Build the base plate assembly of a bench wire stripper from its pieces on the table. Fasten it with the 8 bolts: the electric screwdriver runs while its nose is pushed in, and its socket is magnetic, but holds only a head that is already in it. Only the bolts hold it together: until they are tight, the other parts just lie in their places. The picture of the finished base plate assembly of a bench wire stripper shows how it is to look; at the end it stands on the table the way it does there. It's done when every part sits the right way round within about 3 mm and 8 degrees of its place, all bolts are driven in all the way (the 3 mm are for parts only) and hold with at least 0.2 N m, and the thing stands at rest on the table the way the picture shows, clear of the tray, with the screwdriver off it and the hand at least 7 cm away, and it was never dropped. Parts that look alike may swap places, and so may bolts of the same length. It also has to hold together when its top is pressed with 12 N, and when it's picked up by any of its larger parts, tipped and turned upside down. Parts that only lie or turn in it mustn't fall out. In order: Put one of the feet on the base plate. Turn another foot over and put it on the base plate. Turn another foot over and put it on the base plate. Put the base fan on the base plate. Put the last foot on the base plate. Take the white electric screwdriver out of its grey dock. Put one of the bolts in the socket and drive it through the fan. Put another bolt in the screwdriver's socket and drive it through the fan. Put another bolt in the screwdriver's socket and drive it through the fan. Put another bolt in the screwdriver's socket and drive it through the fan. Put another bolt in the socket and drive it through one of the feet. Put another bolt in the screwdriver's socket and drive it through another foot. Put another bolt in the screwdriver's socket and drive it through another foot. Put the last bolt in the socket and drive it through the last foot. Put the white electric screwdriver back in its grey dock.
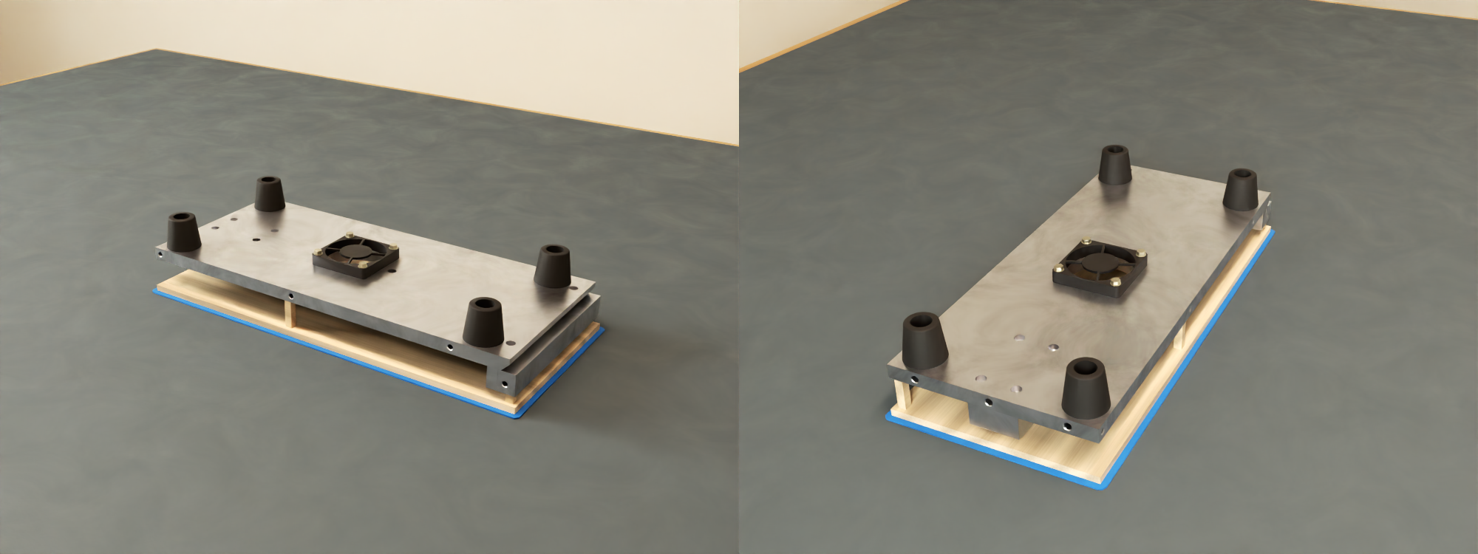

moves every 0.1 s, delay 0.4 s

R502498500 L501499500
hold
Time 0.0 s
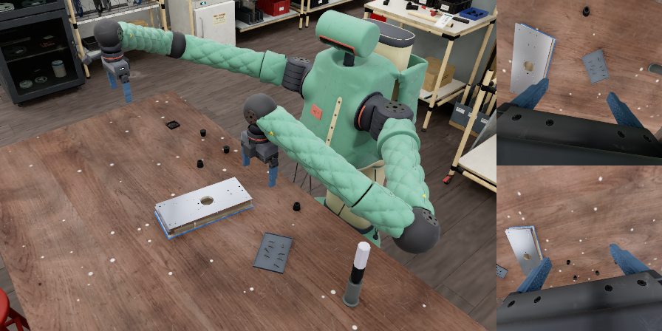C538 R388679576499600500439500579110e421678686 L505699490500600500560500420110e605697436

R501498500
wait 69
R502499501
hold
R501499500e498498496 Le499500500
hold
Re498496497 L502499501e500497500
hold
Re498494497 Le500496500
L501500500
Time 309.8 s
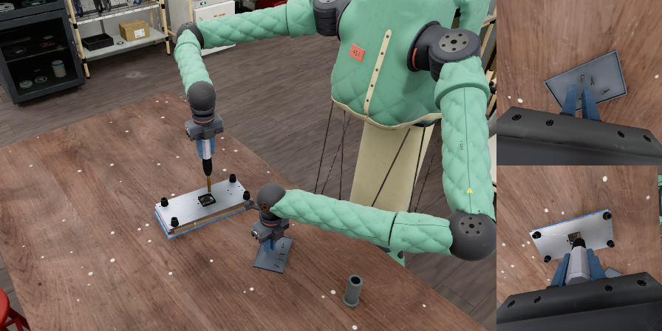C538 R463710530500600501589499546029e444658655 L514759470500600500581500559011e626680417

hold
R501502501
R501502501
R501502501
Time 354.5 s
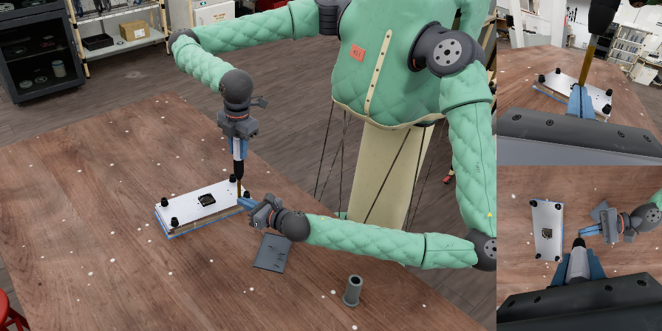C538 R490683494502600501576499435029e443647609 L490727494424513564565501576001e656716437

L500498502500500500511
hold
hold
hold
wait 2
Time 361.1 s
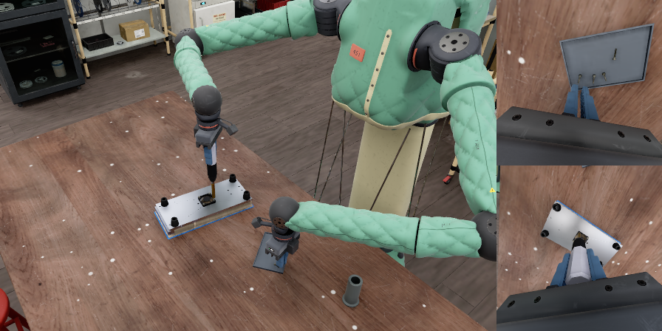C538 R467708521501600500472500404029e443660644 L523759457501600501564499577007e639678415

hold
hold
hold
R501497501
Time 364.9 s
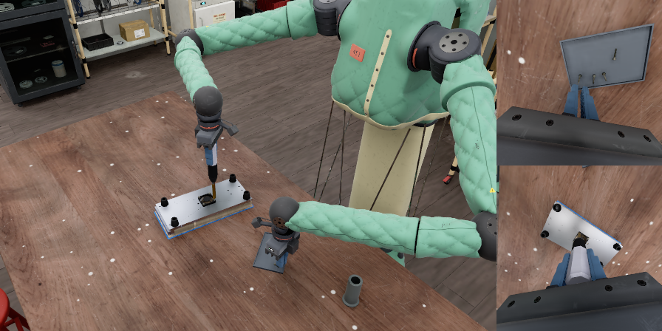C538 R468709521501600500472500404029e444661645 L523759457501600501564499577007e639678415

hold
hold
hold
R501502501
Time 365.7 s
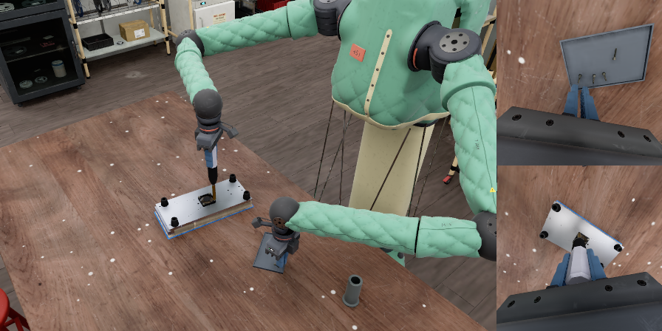C538 R468711521501600500472500404029e444662645 L523759457501600501564499577007e639678415

hold
hold
hold
hold
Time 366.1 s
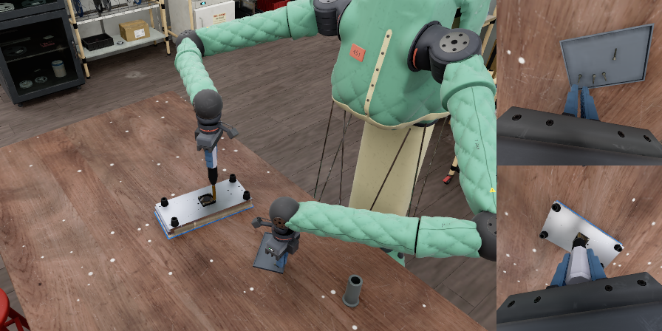C538 R468712521501600500472500404029e444662644 L523759457500600501564499577007e639678415

Re508528496
hold
hold
hold
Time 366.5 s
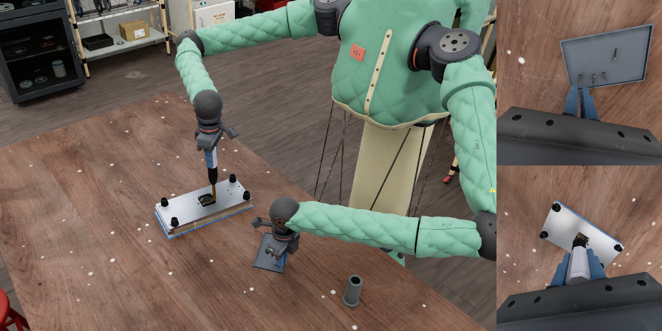C538 R468712521501600500472500404029e444662644 L523759457501600501564499577007e639678415

R501502501
R501502501
hold
hold
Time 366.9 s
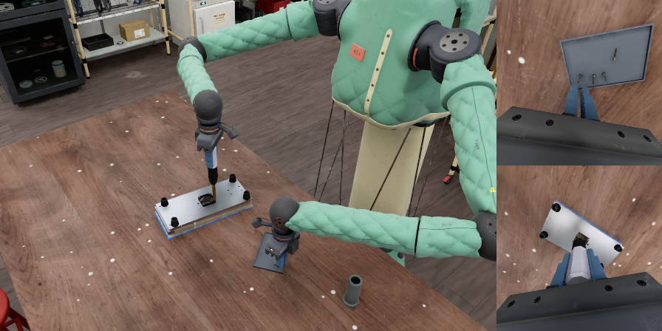C538 R468712521501600500472500404029e446668644 L523759457501600501564499577007e639677415

R501502501
L500499501499500500504
L500499501499497500500
L499500501499494500500
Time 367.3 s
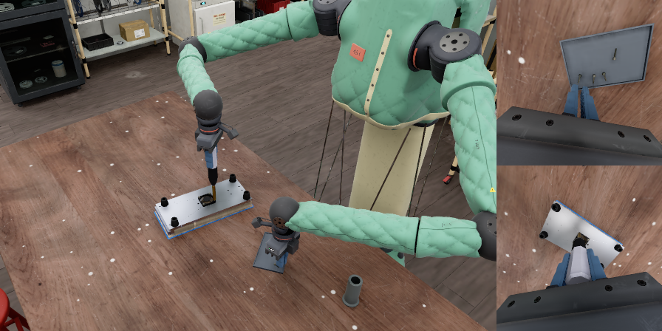C538 R468712521501600500472500404029e446668644 L523759457501600501564499577007e639677415

L497501501500490500500
R500502501 L496503502500486500500
L496504503500486500500
L497505503499488500500
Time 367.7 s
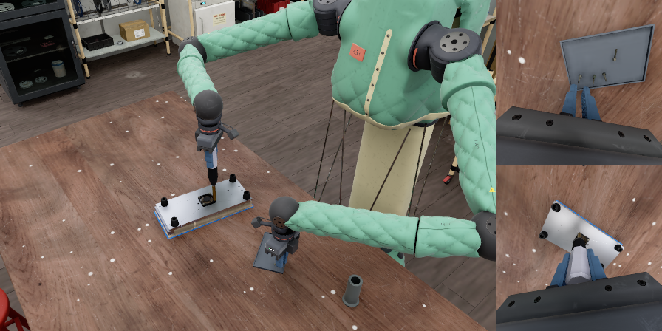C538 R468712521501600500472500404029e446668644 L523759457501600500562500578011e639678415

R501502501 L499506502499492500500
L500506502500496500500
L500504501
L501502500
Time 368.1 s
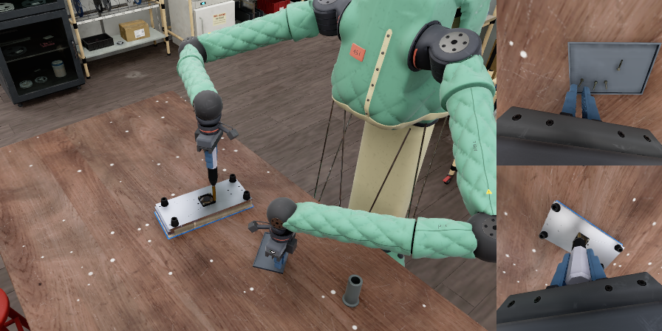C538 R468712521501600500472500404029e446668644 L521761457501600500548500588011e637680416

L501501500
R501502501
hold
hold
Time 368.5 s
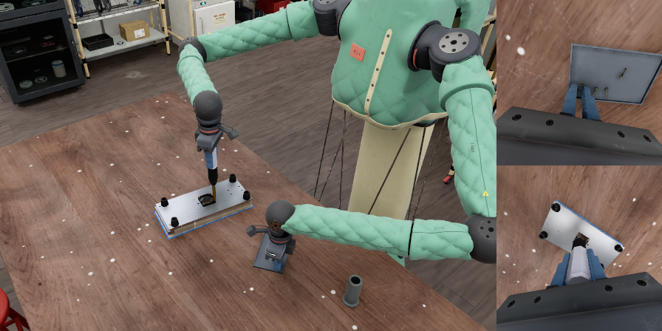C538 R468712521501600500472500404029e446668644 L520763458501600500540500592011e637682417

hold
R501502501 L500499501500500500489
hold
hold
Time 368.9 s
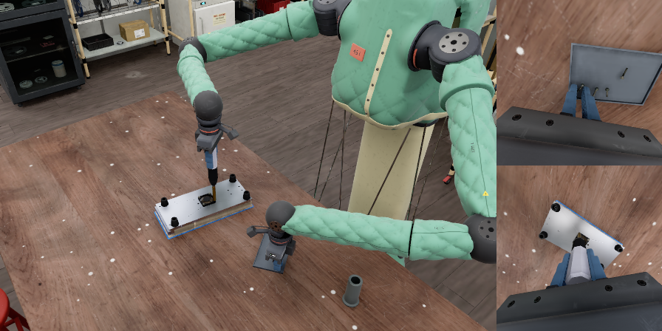C538 R468713521501600500472500404029e446668644 L521764457501600500540500591011e637682417

hold
L501499501
R501502501
hold
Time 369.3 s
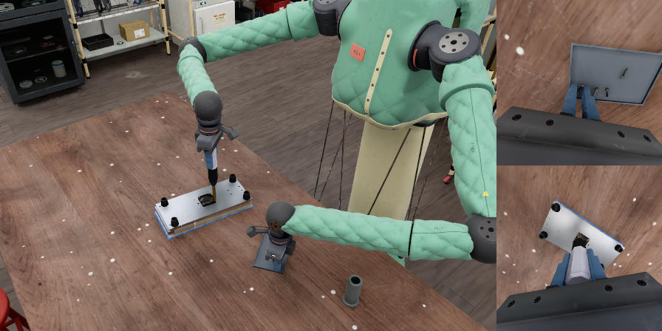C538 R468713521501600500472500404029e446668644 L521764457501600500540500591008e637682417

hold
hold
R501502501
hold
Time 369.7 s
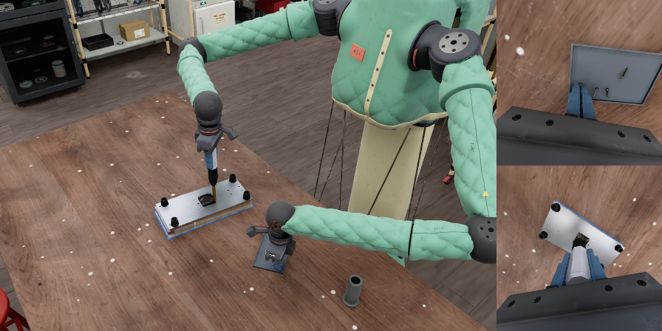C538 R468713521501600500472500404029e446668644 L520764457501600500540500591002e637682417

L500498500
L500495500
R501502501 L499490502501501502500
L497484505502501504500
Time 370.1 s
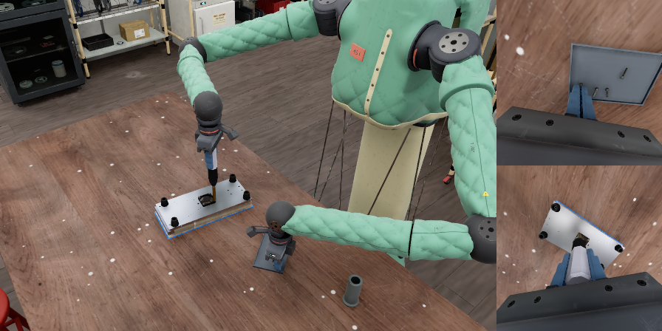C538 R468713521501600500472500404029e446669644 L521764458501600500540500591002e637682417

R501502501 L493479510506502507500
L487476517511504514500
L480474525516505521500
L472473532521506528500
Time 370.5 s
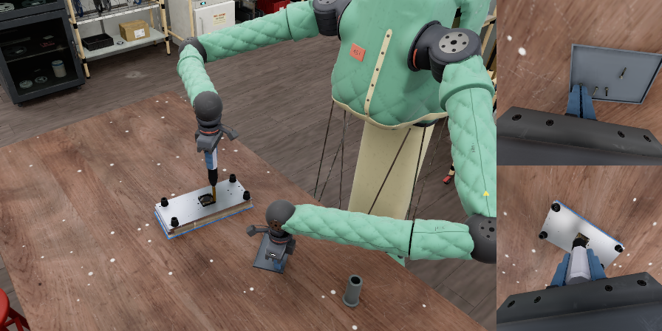C538 R468713521501600500472500404029e446669644 L520762458500600500541500591002e637682417

L469471535523507532500e522516506
L470469535523507534500
L472467535523506535500
L472467536523506535500
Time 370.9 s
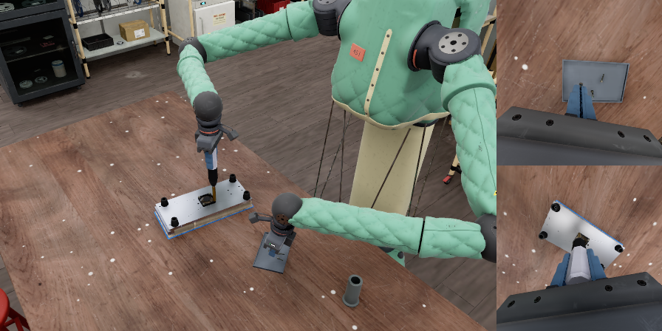C538 R468713521501600500472500404029e446669644 L515753464481597515546495589002e644682416

L474468534521504534500
L477472529518502531500
L483477523514501526500e501557540
L489484516510500519500
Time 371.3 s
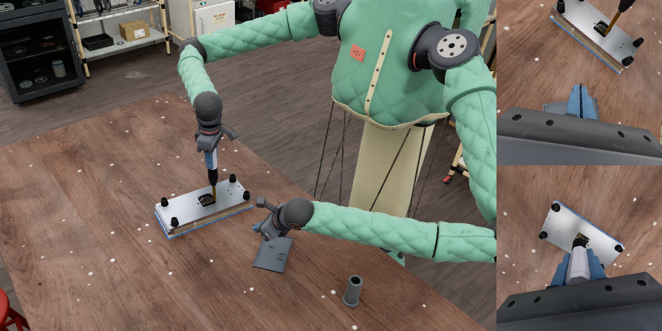C538 R468713521501600500472500404029e446669644 L502740479444568547559492581002e653689419

L493490510507499512500
L497495505
L499498503501500502500
hold
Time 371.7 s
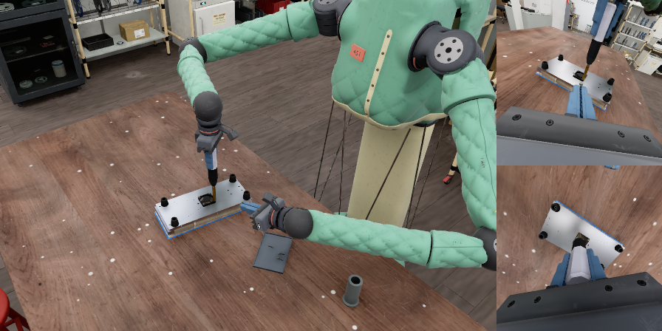C538 R468713521501600500472500404029e446669644 L492729491427525563565499576002e656709432

hold
hold
hold
hold
